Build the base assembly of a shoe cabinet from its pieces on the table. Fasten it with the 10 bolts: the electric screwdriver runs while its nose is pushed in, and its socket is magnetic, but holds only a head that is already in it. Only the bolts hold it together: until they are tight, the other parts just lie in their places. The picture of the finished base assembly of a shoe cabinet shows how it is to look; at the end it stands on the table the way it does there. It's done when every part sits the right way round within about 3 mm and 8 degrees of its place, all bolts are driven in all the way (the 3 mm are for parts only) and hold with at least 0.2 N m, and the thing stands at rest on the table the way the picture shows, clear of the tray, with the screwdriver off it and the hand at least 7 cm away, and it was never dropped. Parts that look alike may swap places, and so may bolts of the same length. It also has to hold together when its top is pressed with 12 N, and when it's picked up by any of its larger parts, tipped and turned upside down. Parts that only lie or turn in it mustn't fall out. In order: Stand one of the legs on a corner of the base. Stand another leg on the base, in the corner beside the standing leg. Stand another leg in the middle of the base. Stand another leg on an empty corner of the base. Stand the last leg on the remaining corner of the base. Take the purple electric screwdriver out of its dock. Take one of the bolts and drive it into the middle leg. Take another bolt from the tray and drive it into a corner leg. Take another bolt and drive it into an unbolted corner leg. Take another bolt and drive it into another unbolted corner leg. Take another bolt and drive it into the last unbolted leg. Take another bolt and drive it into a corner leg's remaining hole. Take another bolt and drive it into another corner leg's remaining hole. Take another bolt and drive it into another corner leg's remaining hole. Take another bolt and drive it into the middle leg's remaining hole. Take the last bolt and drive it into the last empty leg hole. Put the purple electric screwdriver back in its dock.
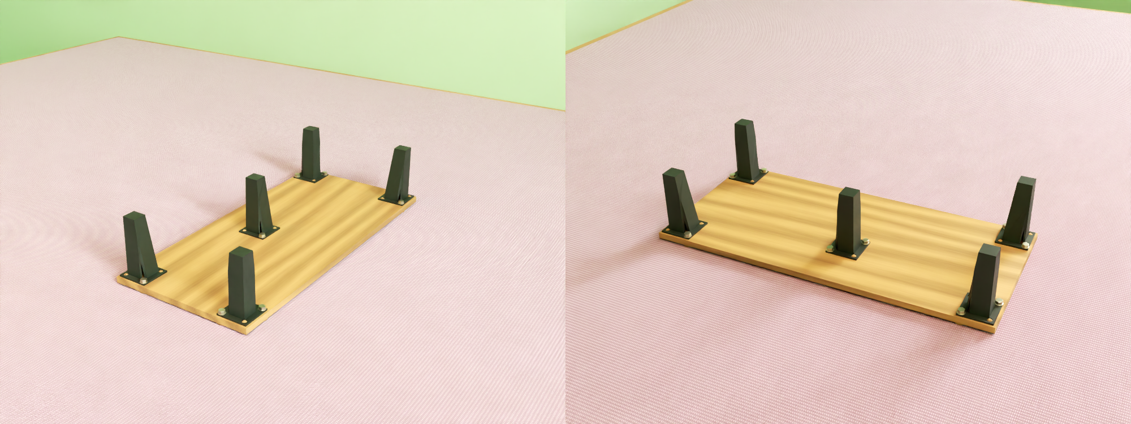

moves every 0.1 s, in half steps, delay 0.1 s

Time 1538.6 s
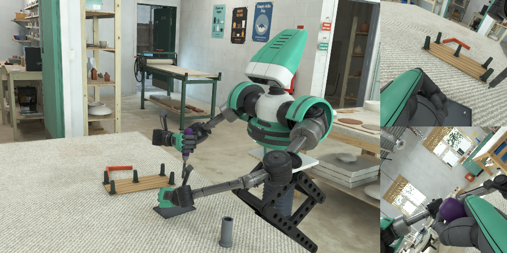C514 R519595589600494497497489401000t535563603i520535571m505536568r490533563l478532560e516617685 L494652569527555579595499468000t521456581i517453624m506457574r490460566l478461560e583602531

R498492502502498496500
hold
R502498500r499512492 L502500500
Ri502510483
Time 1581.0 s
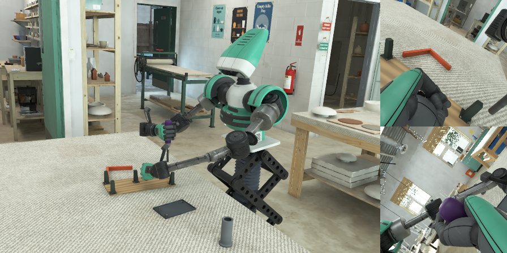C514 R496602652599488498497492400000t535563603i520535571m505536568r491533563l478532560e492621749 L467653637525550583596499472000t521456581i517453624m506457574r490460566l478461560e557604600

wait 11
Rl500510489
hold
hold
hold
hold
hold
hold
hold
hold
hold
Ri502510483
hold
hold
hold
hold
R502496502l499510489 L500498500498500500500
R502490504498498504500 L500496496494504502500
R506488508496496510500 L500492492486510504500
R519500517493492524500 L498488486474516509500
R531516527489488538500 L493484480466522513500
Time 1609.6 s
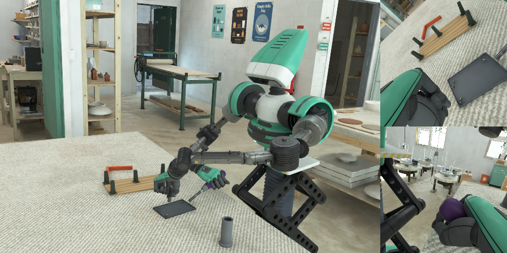C514 R548657608560580502551464422000t535563603i520535571m505536568r491533563l478532560e531625703 L489646551501600499560499420000t521456581i517453624m506457574r490460566l478461560e584585522

L475560517
L478556513
Rm501509489 L488544506
L496530502
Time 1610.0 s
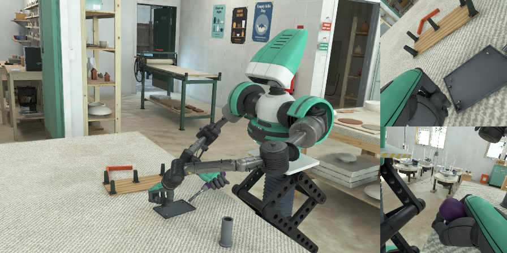C514 R548657608560580502551464422000t535563603i520535571m505536568r491533563l478532560e530625703 L484658554501600500561499421000t521456581i517453624m506457574r490460566l478461560e578591529

L504514502
L510504508
L512500510
L512498508e512492488
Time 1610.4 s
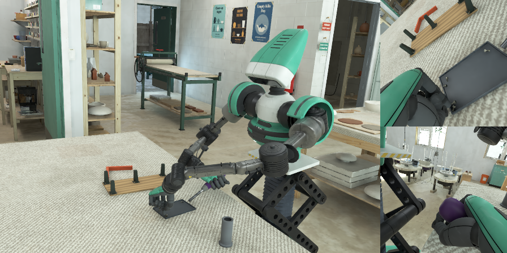C514 R548657608560580502551464422000t535563603i520535571m505536568r491533563l478532560e530625703 L485661555501600499561499421000t521456581i517453624m506457574r490460566l478461560e578593529

Rr499512492 L512498508
L512498506
Rl500510489 L512500506
Ri502510483 L512500508
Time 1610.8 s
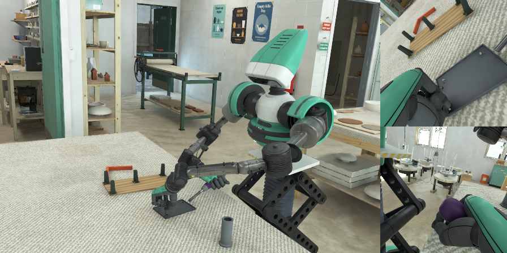C514 R548657608560580502551464422000t535563603i520535571m505536568r491533563l478532560e531625703 L487661556501600499561499421000t521456581i517453624m506457574r490460566l478461560e580592527

L512502508
L512502506
Rm502509488 L510502506
L508502504
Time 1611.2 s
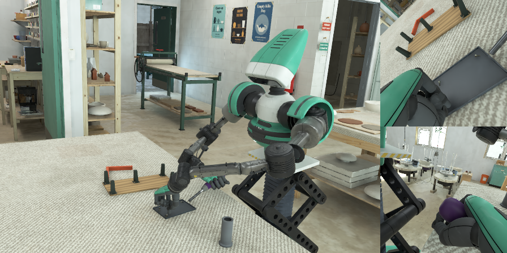C514 R548657608560580502551464422000t535563603i520535571m505536568r491533563l478532560e531625703 L490662558501600499561499421000t521456581i517453624m506457574r490460566l478461560e582592526

L506500504
hold
L502498502
hold
L500490500
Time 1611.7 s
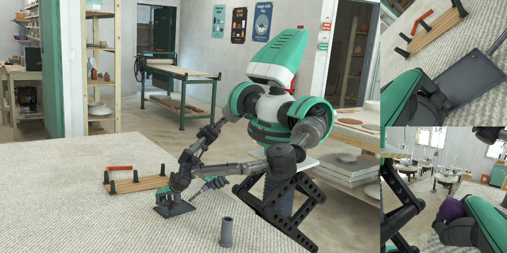C514 R548657608560580502551464422000t535563603i520535571m506536568r491533563l478532560e531625703 L491662558501600499561499421000t521456581i517453624m506457574r490460566l478461560e583592525

Rm501509489 L498476496
L498454488
L499440480
L497432472e506466486
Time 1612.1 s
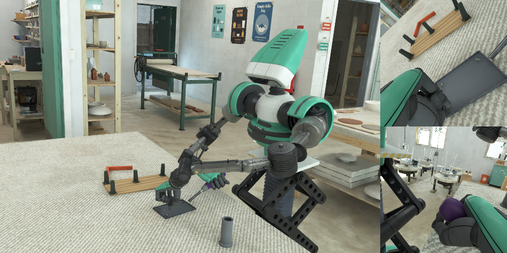C514 R548657608560580502551464422000t535563603i520535571m506536568r491533563l478532560e530625703 L490654556500600499561499421000t521456581i517453624m506457574r490460566l478461560e584589523

L499436470
L501452476
L503470484
L504486492
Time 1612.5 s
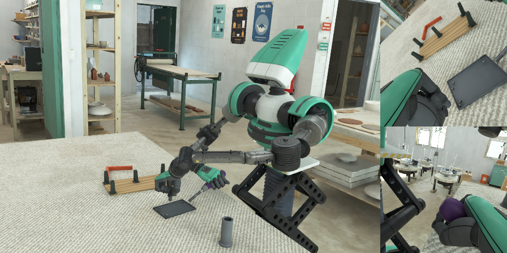C514 R548657608560580502551464422000t535563603i520535571m506536568r491533563l478532560e530625703 L490644551501600499561499421000t521456581i517453624m506457574r490460566l478461560e585585521

hold
Rm500509488
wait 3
Rr498511492l500510488
Ri502510484
hold
Rm501509489
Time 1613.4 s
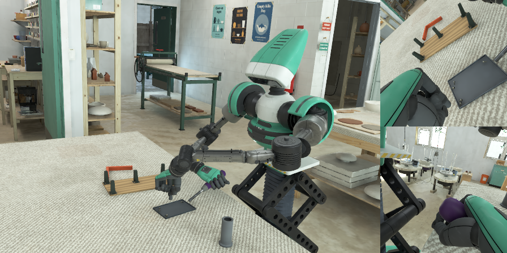C514 R548657608560580502551464422000t535563603i519535571m505536568r491533563l478532559e530625703 L490643551501600499561499421000t521456581i517453624m506457574r490460566l478461560e585584521

hold
hold
Rl500511489
Rr499512492
hold
hold
hold
hold
hold
Ri501510484
hold
hold
hold
hold
hold
hold
Ri502510484
hold
Rm502509489
Rl500511490
hold
Rr499512492
Rm501509489l499510489
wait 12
Rm500509489
hold
hold
hold
hold
hold
hold
hold
hold
Rm501509489
hold
Rr499511492
Rl500510488
hold
hold
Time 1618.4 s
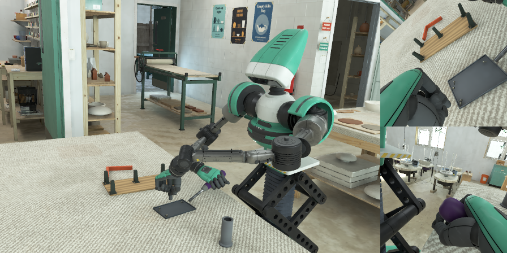C514 R548657608560580502551464422000t535563603i520535571m505536568r491533563l478532560e530625703 L490643551501600499561499421000t521456581i517453624m506457574r490460566l478461560e585584521

hold
hold
hold
hold
hold
hold
Rm502509488
Rl500511489
hold
hold
hold
hold
hold
Rm501509489
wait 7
Rm500509489
Rr498512492l499511490
hold
hold
hold
hold
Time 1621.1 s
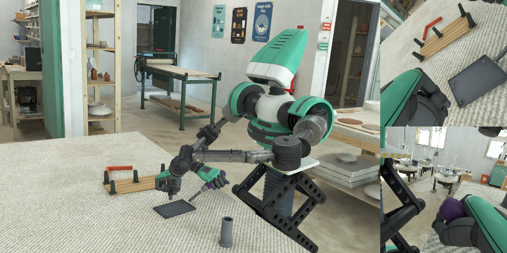C514 R548657608560580502551464422000t535563603i520535571m505536568r490533563l478532560e530625703 L490643551501600499561499421000t521456581i517453624m506457574r490460566l478461560e585584521

hold
hold
hold
Rm501509488l500510489
hold
Rr499511492
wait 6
Rm502509488
hold
hold
hold
hold
Rr499511492
hold
hold
L496506502
Rm501509488 L490516504
L482536513500498500500
Rl499510488 L473558519
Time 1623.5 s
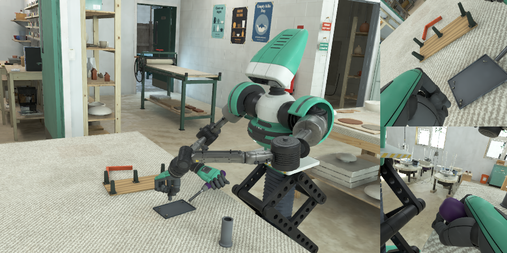C514 R548657608560580502551464422000t535563603i520535571m506536568r491533563l478532560e530625703 L489645551501600499561499421000t521456581i517453624m506457574r490460566l478461560e584585522

L471566521
L476558515
L486542508
Rm501509489 L496530502
